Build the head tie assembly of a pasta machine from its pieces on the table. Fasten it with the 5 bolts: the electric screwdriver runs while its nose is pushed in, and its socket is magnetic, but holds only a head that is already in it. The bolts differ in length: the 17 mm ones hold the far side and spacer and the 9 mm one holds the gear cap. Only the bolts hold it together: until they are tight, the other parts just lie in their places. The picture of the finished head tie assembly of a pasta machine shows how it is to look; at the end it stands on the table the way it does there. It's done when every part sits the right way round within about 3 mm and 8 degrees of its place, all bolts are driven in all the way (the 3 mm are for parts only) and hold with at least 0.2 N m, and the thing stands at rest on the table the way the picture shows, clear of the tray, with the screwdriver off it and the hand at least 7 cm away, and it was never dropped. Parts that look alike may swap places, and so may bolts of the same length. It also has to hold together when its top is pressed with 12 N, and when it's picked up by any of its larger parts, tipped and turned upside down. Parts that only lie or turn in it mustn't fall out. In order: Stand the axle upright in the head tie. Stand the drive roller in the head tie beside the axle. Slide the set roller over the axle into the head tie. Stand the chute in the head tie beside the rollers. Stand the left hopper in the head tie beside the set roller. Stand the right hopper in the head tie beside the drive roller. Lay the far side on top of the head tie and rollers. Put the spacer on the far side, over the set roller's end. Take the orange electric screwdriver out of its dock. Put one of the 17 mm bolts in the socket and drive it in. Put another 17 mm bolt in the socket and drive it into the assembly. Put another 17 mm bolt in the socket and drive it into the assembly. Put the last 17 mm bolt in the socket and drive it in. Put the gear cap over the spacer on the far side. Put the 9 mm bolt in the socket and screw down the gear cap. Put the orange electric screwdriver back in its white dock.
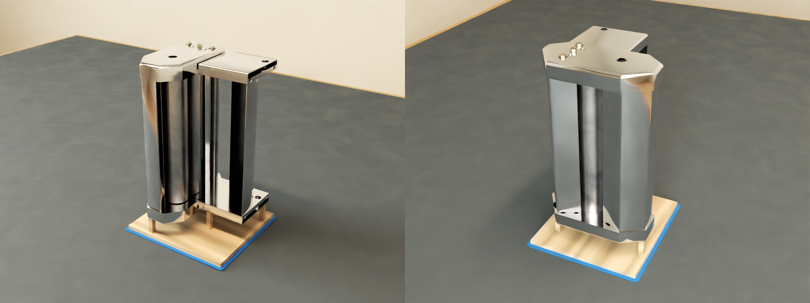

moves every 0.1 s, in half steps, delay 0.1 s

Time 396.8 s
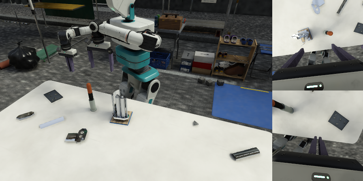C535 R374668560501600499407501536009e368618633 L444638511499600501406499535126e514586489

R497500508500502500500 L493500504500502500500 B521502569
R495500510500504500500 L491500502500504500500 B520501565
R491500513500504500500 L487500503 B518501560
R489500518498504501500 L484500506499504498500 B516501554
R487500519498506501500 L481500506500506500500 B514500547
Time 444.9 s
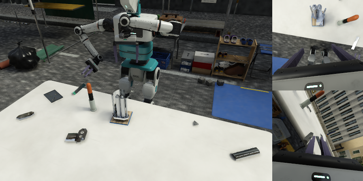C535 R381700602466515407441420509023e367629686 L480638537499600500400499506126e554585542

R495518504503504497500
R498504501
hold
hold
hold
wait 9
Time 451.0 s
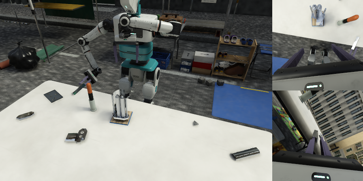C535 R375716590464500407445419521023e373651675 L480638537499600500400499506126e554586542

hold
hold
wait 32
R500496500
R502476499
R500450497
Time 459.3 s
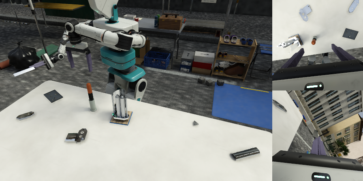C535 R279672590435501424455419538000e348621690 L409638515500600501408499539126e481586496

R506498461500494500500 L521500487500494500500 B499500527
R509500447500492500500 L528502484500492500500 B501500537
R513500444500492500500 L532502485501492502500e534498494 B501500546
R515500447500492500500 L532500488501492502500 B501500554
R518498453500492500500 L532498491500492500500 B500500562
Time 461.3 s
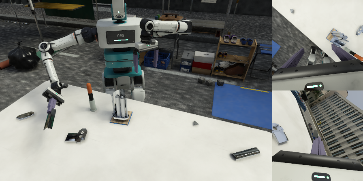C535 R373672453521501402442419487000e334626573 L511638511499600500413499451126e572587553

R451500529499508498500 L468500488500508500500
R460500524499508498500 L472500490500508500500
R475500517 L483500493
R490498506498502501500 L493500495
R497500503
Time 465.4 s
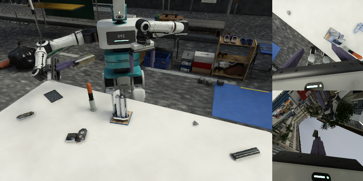C535 R416605480591462482488437576000e337619563 L505637509499600500411499455126e567587550

R528496542469484511500
R527498540469484511500
R524500540468484512500
R524504540469484511500
R523508539469484511500
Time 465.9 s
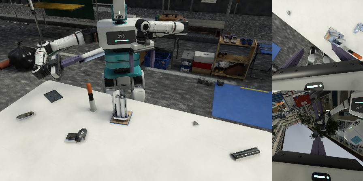C535 R423605492595470507481460590000e340619558 L505637509499600500411499455126e567587550

R523512539469484511500
R520514538468482509500
R519518537468482509500
R517522535471484509500
R516524534471484509500
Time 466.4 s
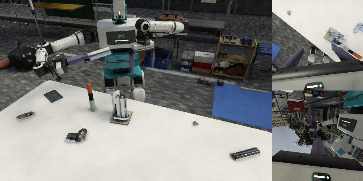C535 R429609502594485529469486594000e343619553 L505638509499600500411499455126e567587550

R515528529468482509500
R514532525468482509500
R512536524471482509500
R510538523471482509500
R510540521468482509500
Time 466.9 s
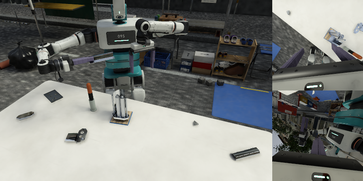C535 R433617510588505547453510588000e347618547 L505638509499600500411499455126e567587550

R511540519468482509500
R510542515471482509500
R509544511471482509500
R505544506469482511500
R504544502469482511500
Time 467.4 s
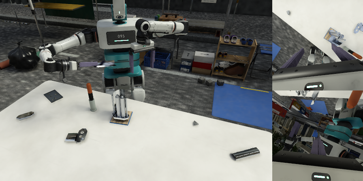C535 R435629514578527557437529572000e351618543 L505637509499600500411499455126e567587550

R506546500471482509500
R506548498471482509500
R506548492469480511500
R506548489471480512500
R507548486472482511500
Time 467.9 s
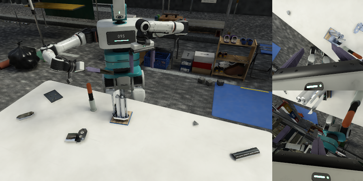C535 R437642514563551558423540549000e356617537 L505637509499600500411499455126e567587550

R507548483471482509500
R507546481471482512500
R506544479471482512500
R506542476471480512500e521488484
R508542472471480512500
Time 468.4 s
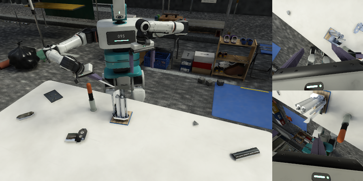C535 R439655509546572551412541522000e362616533 L505638509499600500411499455126e567587550

R508540467471482512500
R508538464472482514500
R508536464472482514500
R508534461472482514500
R510528460472482514500
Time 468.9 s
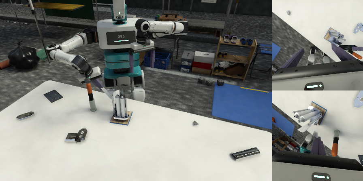C535 R441666499528589536405532495000e370614528 L505637509499600500411499455126e567587550

R510524457472482514500
R509520455471482515500
R508516454471482515500
R503510452472482516500
R507506459475486514500
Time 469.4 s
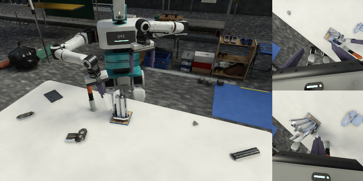C535 R443673487510599513405514471000e378611524 L505637509499600500411499455126e567587550

R527506485482490510500
R545510506491494505500
R547510515496498501500
R536508517
R519504510
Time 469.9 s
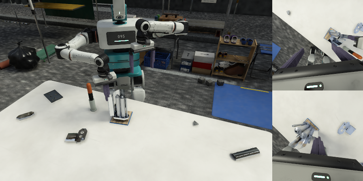C535 R451675483501600500407501462000e386610521 L505638509499600500411499455126e567587550

hold
hold
hold
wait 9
R500500500
R504502499
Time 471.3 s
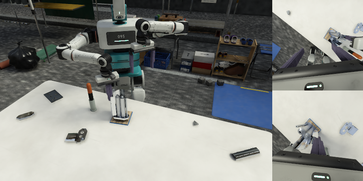C535 R454676485502600500407501462000e388610521 L505637509499600500411499455126e567587550

R509504498
R510504496
R507504496
R503506497500502500500
R502506499
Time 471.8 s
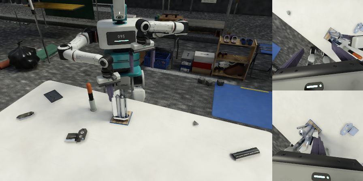C535 R456677484501600500407501462000e390611520 L505638509499600500411499455126e567587550

hold
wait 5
R501502502
hold
hold
R500502500
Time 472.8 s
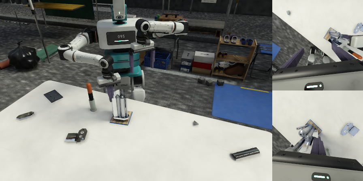C535 R456677484501600500407501463000e390611520 L505637509499600500411499455126e567587550

R500504500
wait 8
R498504501
R498504504500502500500
R497502505500504500500
R495504507
R495504507501498502500
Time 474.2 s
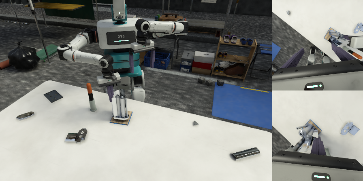C535 R456677485502600499407501465000e389611520 L505638509499600500411499455126e567587550

R497504505501492502500
R498502504503492500500
hold
R503504503503502500500
R504504502503508503500
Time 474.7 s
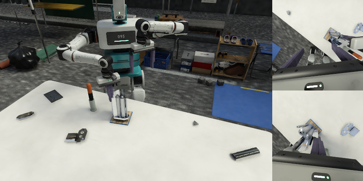C535 R455678485502600499408502461000e388612521 L505638509499600500411499455126e567587550

R504502499
R503500495503502500500
R502502493502498499500
R502504493500494500500
R502504493499494498500
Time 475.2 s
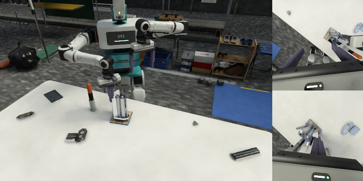C535 R456678484501600500407501463000e390612520 L505637509499600500411499455126e567587550

R500506494
R500506497499502498500
R501506502497506500500
R500506503
R498506501499500498500
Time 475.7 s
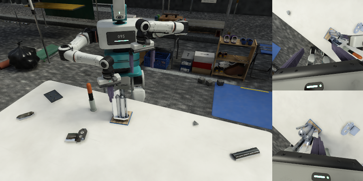C535 R456678485501600500407501463000e390612520 L505637509499600500411499455126e567587550

hold
hold
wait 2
Re498530501
R500506500500500500514
R500506500500500500509
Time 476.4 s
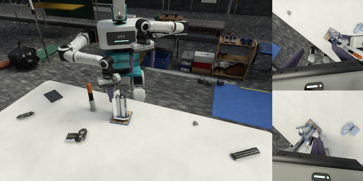C535 R456678485501600500407501463000e390614520 L505638509499600500411499455126e566588550

hold
hold
hold
hold
hold
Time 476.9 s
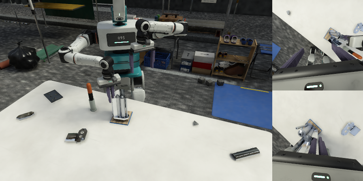C535 R456679485501600500407501463008e390616520 L505637509499600500411499455126e566588550

hold
hold
hold
hold
hold
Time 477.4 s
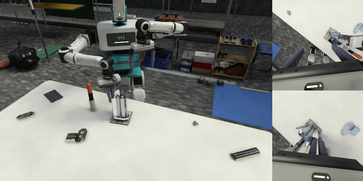C535 R456679485501600500407501463008e390616520 L505637509499600500411499455126e566588550

hold
hold
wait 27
R500496500
R500474500
R499448498
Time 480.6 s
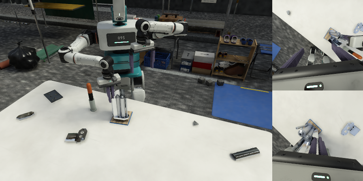C535 R456678485501600500407501463008e390615520 L505638509499600500411499455126e566588550

R497426500
R498412501
R500412500
R500424500
R501442502e508460503
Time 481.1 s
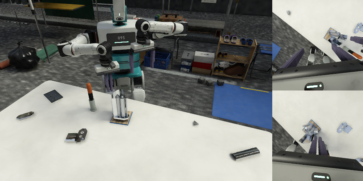C535 R455657485502600500407501463008e391606521 L505637509499600500411499455126e566588550

R500456503e505458506
R498476501
hold
hold
hold
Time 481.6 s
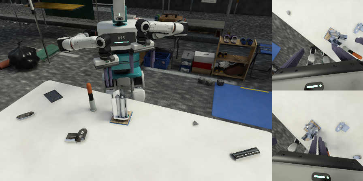C535 R455649485501600500407501463008e392599522 L505637509499600500411499455126e566588550

hold
B500500501
R506500500500498500500 L504500502 B498500507
R516500500500496500500 L511500504500496500500 B495500516
R527498501500494500500 L522500510500494500500 B492500525
R534498500500492500500 L527500513500494500500 B490500533
R535500501500492500500 L527500513500492500500 B487499542
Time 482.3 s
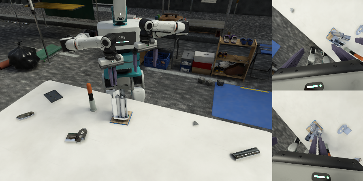C535 R464649486502600500410501456008e399598520 L512638514499600500414499449126e571589558

R534500502498494501500 L527498513500492500500 B485499550
R532498504497494500500 L524498516500494500500 B483499556
R532498507499494498500 L522500516500494500500 B481499562
R526500506500494500500 L520500514500494500500 B480499568
R522500507500494500500 L516498515500494500500 B479499572
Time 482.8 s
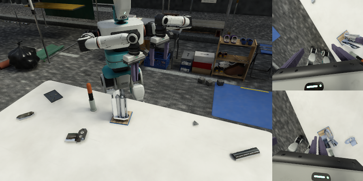C535 R497649500501600500425501434008e426598519 L536638539499600499430499428126e583590594

R521500509499494498500 L513500512 B478498575
R517500507 L509500511500496500500 B476498578
R510500505499498498500 L505500509 B476498579
R507498505 L504500507 B476498579
B477498578
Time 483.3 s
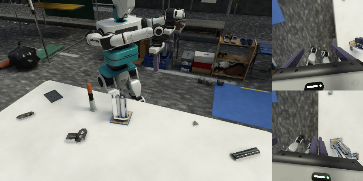C535 R531649529501600501451501413008e457598526 L555638579499600499458498409126e583591646

R499500498500500500500 B478499576
R496500495 L497498497 B478499573
R493500492500502500500 L498500491 B479499569
R488500489500504500500 L494500487500502500500 B481499563
R486500483502504499500 L494500481500504500500 B483499557
